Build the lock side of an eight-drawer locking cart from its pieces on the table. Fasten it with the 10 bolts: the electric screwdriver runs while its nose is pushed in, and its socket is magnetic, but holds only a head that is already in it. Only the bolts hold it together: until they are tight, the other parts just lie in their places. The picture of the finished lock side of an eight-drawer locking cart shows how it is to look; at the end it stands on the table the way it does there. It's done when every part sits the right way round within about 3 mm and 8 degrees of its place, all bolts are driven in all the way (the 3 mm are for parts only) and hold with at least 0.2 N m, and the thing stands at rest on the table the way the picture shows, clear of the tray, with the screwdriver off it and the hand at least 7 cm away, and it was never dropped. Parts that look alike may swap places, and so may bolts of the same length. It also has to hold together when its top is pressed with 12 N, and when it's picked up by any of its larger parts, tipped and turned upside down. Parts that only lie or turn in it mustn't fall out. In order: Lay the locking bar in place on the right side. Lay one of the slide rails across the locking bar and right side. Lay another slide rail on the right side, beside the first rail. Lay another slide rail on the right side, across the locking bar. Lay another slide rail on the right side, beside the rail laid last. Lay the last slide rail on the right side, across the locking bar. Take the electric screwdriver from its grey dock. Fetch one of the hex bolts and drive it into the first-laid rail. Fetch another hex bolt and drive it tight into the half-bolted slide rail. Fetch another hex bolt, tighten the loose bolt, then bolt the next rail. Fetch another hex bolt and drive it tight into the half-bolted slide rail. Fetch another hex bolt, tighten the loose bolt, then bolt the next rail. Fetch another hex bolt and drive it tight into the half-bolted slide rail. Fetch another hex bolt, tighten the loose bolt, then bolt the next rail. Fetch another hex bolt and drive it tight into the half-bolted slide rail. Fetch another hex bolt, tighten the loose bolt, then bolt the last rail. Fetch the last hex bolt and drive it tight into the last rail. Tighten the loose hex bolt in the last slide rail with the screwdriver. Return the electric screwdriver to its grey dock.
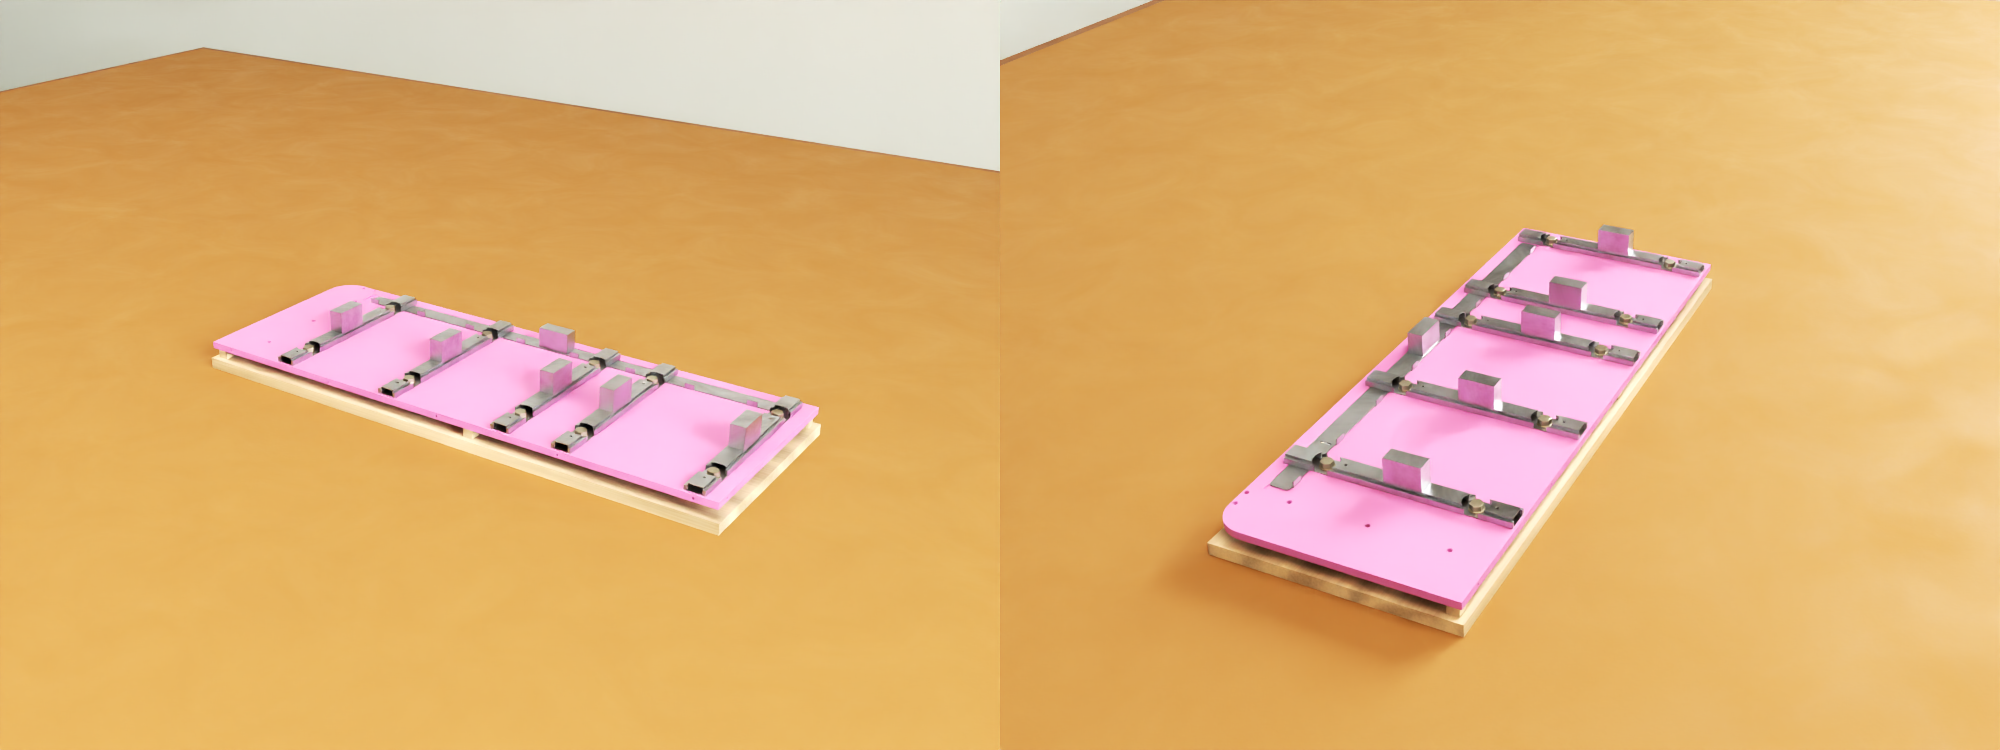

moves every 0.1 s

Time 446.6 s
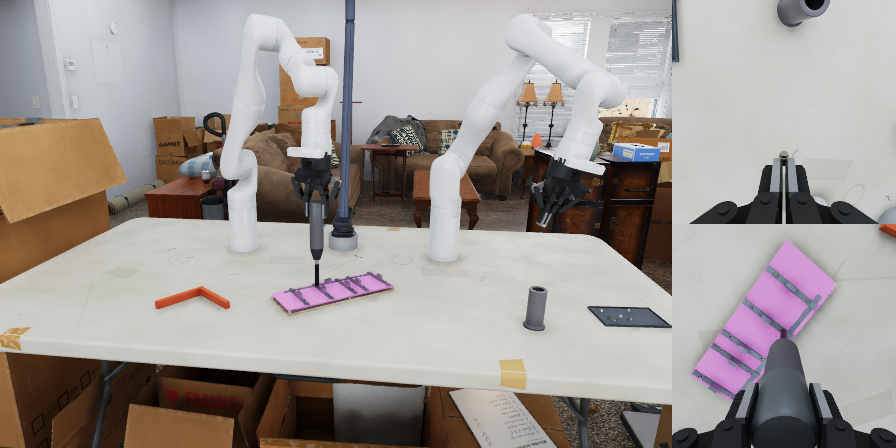C516 R488581556500600501408499539037e451469617 L624581542473596511404474494002e628471602

L451471518497523510500
L450474519496523511500e487492518
L449477518495524512500
L449482516494524513500
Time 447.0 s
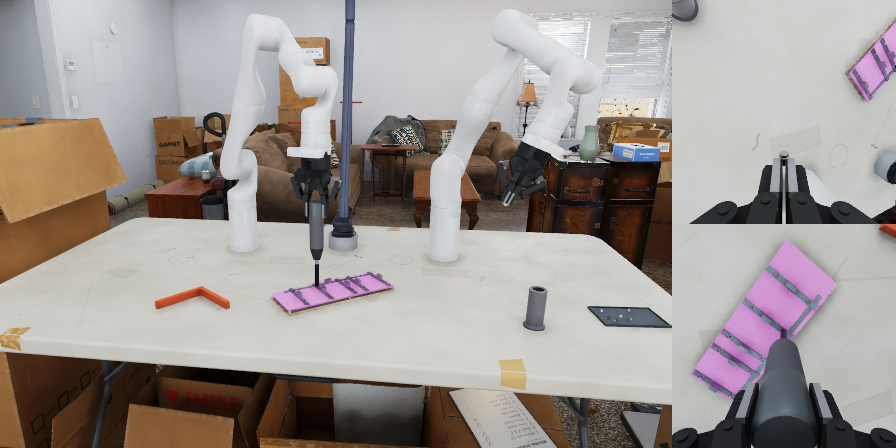C516 R488581556500600501408499539037e451469617 L603571550464592515412461529002e621467609

L448486513493524513500
L448491512493524513500
L448495511492524513500e505502501
L448501508491523514500
